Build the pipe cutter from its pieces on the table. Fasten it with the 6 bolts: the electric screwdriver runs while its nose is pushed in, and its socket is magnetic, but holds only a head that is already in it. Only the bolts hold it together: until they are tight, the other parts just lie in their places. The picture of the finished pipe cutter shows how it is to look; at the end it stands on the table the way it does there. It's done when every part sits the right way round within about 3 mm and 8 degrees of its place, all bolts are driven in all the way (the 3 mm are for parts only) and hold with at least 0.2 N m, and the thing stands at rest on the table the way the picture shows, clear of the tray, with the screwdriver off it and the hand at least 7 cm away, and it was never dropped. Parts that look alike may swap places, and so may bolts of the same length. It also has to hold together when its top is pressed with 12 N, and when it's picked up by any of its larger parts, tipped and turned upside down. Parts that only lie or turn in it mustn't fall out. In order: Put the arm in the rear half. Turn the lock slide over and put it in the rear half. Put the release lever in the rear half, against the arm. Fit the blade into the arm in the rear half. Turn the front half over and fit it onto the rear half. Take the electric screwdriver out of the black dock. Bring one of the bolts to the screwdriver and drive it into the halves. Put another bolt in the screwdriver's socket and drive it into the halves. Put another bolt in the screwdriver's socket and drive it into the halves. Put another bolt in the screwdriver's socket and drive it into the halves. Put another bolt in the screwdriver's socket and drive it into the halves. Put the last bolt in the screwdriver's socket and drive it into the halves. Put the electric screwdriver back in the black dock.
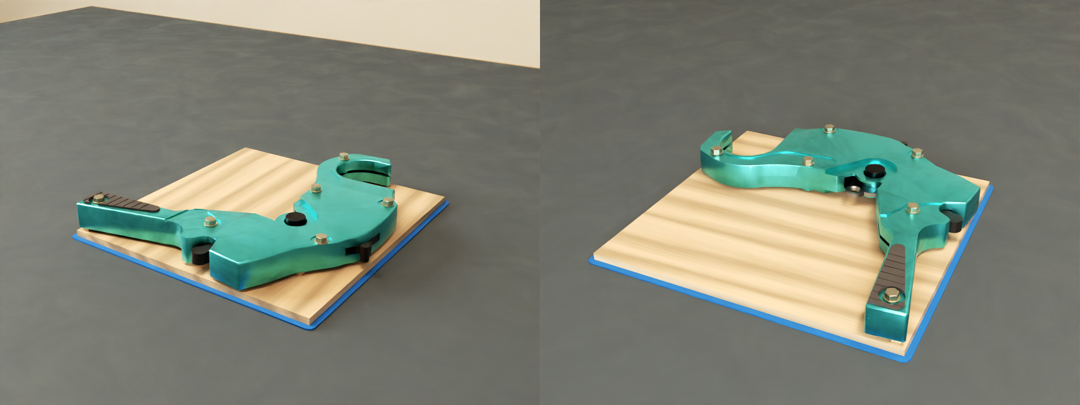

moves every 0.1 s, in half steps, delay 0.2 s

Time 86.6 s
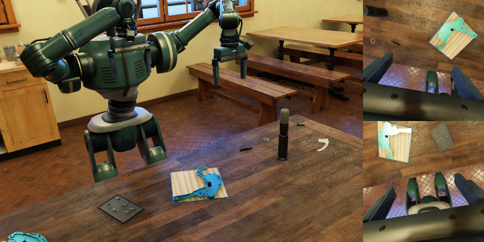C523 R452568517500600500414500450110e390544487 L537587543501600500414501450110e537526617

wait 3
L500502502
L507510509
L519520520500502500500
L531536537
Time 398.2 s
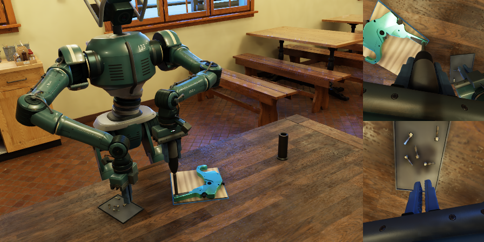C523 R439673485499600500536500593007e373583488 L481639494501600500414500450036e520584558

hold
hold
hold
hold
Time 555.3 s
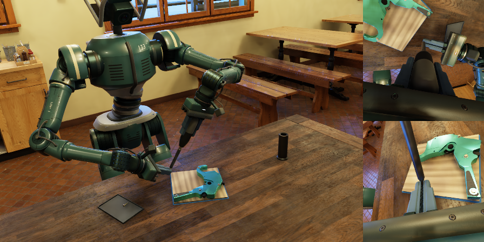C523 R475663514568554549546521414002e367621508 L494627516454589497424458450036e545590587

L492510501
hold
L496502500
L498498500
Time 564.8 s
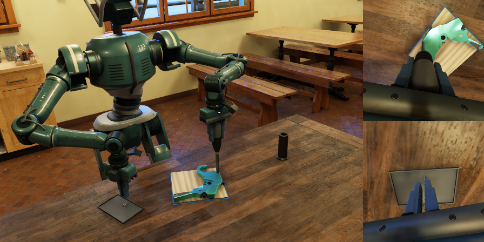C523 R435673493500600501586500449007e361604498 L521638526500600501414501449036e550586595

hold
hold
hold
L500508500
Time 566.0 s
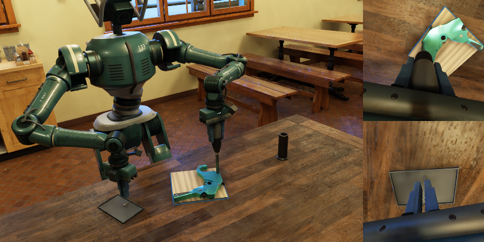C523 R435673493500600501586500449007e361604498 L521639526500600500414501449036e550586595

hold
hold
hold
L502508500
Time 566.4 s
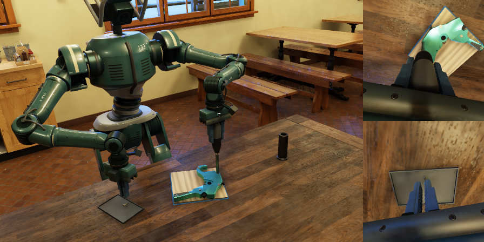C523 R435673493500600501586500449007e361604498 L521639526500600500414501449036e550586595

hold
L500508500
L500508502
L500510502
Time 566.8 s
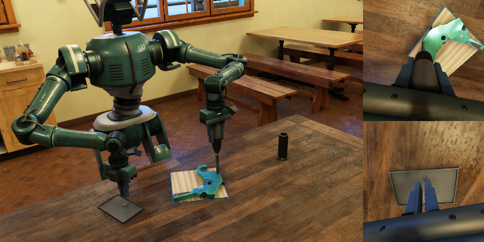C523 R435673493500600501586500449007e361604498 L521639526500600500414500449036e550586595

hold
L498508502
hold
hold
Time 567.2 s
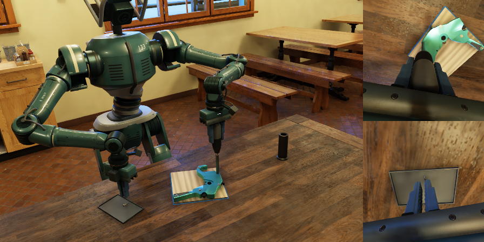C523 R435673493500600501586500449007e361604498 L521640526500600500414500449036e550586595

L500510500
hold
hold
L500508500
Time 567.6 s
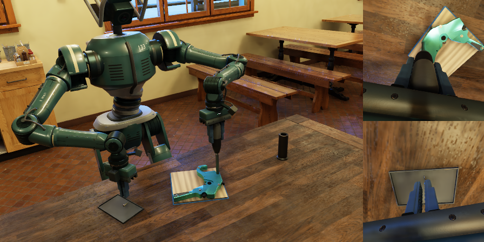C523 R435673493500600501586500449007e361604498 L521640526500600500414500449036e550587595

hold
L500510500
hold
L500508500
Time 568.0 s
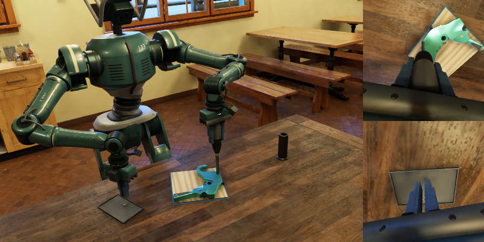C523 R435673493500600501586500449007e361604498 L521640526500600500414500449036e550587595

hold
hold
hold
hold
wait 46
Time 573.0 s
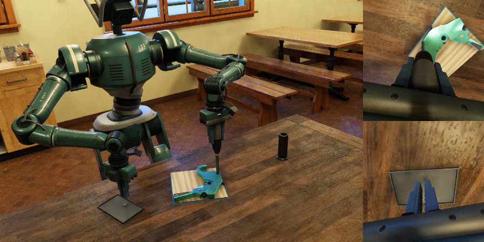C523 R435673493500600501586500449007e361604498 L521640526500600500414500449036e550587595

hold
hold
hold
hold
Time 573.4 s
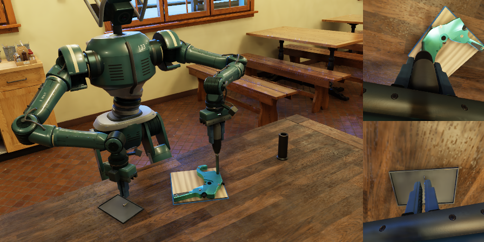C523 R435673493500600501586500449007e361604498 L521640526500600500414500449036e550587595

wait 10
R502508500 L500502500
R502522498 L500494500
R504532498 L500484500
R504534498 L500472500e504482500
R502528498 L500462500
R500522500 L498466500
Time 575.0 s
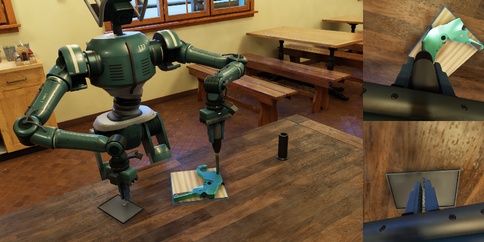C523 R435679493500600501586500449007e362606498 L521637526500600500414500450036e551585595

R500514500 L498480500
hold
hold
R500500500500500500493 L500498500
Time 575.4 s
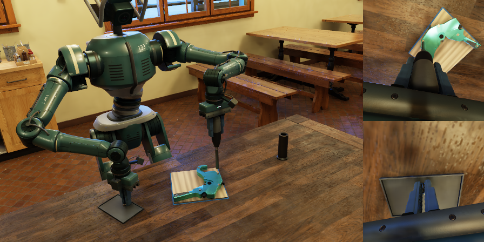C523 R435682493500600501586500449007e363607499 L521633526500600500414500450036e551583595

hold
hold
hold
hold
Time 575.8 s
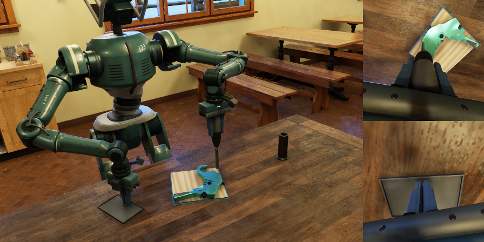C523 R436682493500600501586500449002e363607499 L521633526500600500414500449036e551583595

hold
hold
hold
hold
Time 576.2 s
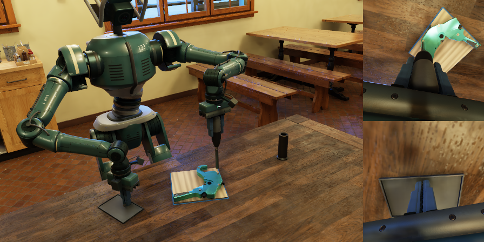C523 R436682493500600501586500449002e363607499 L521633526500600500414500449036e551583595

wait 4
R500498500 L500496500
R498484500 L489490495501500506500
R500464500 L477480491499500512500
R508452503499486494500 L462468484499500522500
R519450508500466486500 L451458478498500531500
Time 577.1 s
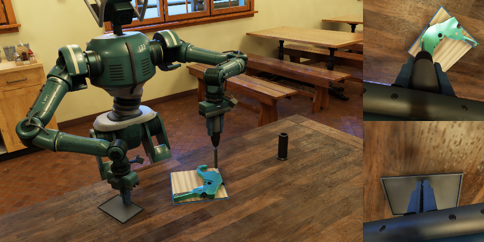C523 R435679493500600501586500449002e362606499 L519631525496600500414496449036e551583594

R527460511500452480500e485476494 L445458474496500533500
R534474512499444474500 L443460475496500535500
R538482514501438472500 L447464476496500535500
R536484516501438474500 L451468478498500532500
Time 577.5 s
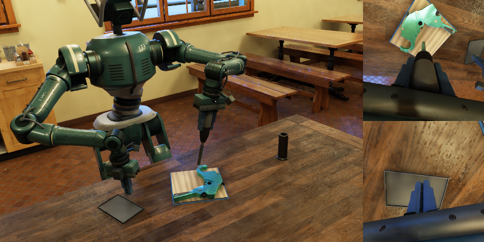C523 R442670495516599503598485484002e359602497 L506622519469595497418472450036e549583590

R536484516499438472500 L459472481499500524500
R534486516499438472500 L472480487498500516500
R534486518499438472500 L485488494497500510500
R535486520497440472500
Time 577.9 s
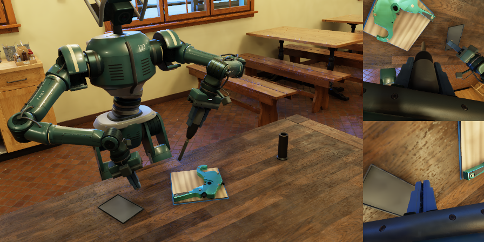C523 R448667498530595513592468522002e358601497 L499617516456590496423460450036e547585587

R534490518494440470500
R534490514490442467500
R534492514486444463500
R534492514481448460500
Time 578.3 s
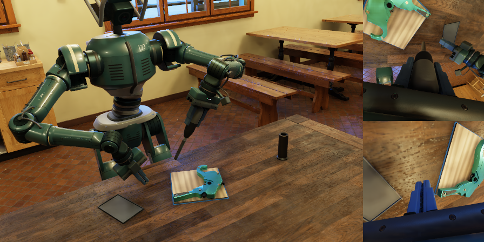C523 R456664502541587525565452559002e359602498 L499617516454588496424458451036e547586587

R534494514479450458500
R532492514477452458500
R532492514475454457500
R534492516477454456500
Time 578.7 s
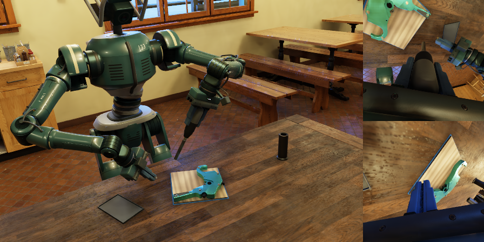C523 R463663506557575532518450585002e359606500 L499617516454589496424458451036e547586587

R532494516477452456500
R530494518477452456500
R528494519477456458500
R526494519477460462500
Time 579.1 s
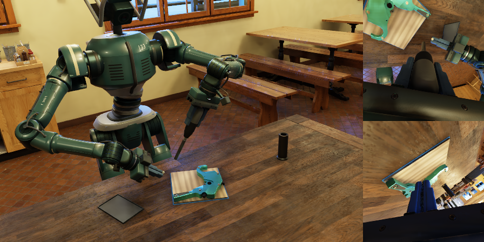C523 R469661509566563541479464591002e361612503 L499617516454589496424458451036e547586587

R526502519485472476500
R524510517493486489500
R514510512
hold
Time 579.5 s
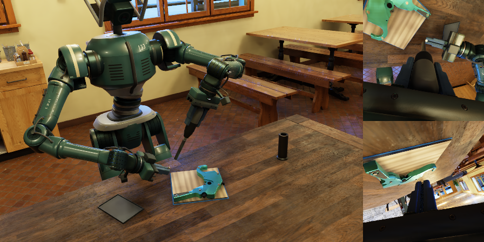C523 R475662513568555549454480587002e366617505 L499617516454589496424458451036e547586587

hold
R500500500
hold
hold
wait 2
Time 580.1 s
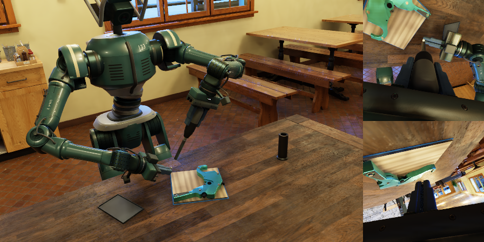C523 R475662513568555548455480587002e367617505 L499617516454589496424458451036e547586587

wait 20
L496504500
L490516499
L482528498
L480536498
L482534500
L488522501
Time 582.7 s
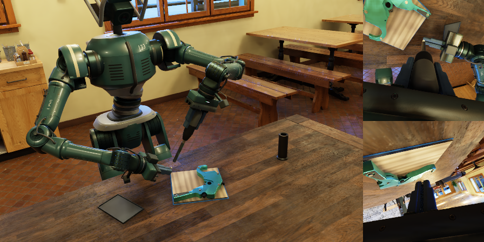C523 R475662513568555548455480587002e367617505 L496621515454589495424458451036e546589587

R500498500 L492510501
hold
hold
hold
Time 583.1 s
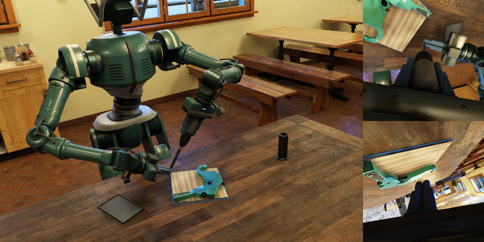C523 R475663513568555548455480587002e367617505 L494626515454589495424458451036e545590587

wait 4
L498502500
L496506500
L494512501
L492514501
L490512499
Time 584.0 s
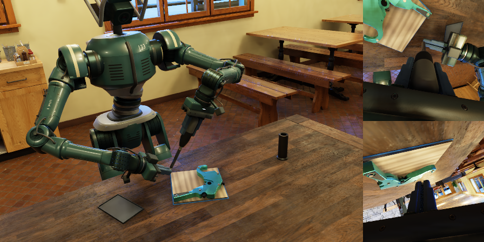C523 R475663513568556548455480587002e367617505 L494626515454589495424458451036e545591587

L492510499
L496506498
L500502500
L500498502
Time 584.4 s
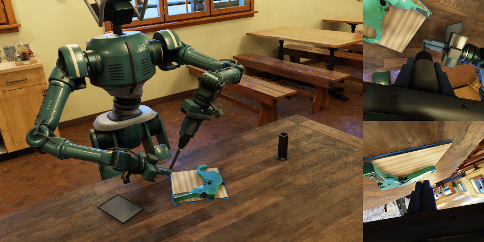C523 R475663513567556548455480587002e367617505 L493628515454589496424458451036e545591587

L502494502
L502494500
L500496500
hold
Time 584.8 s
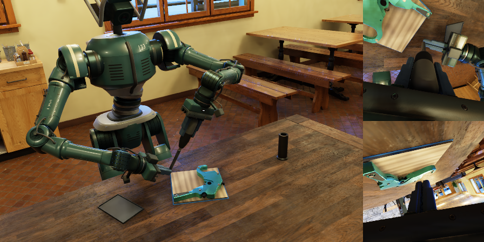C523 R475662513568555548455480587001e367617505 L494627515454589495424458451036e545591587

R500500500
hold
hold
hold
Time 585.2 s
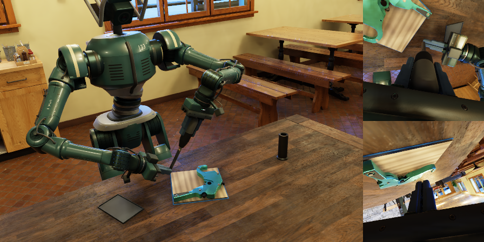C523 R475662513568555548455480587002e367617505 L494626515454589495424458451036e545591587

R500500500500500498514
R500500500500500498506
hold
hold
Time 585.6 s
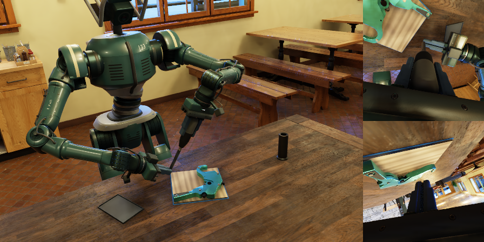C523 R475662513568555548454480587002e367617505 L494626515454589495424458451036e545591587

hold
hold
R498500500
R489494493 L504492500
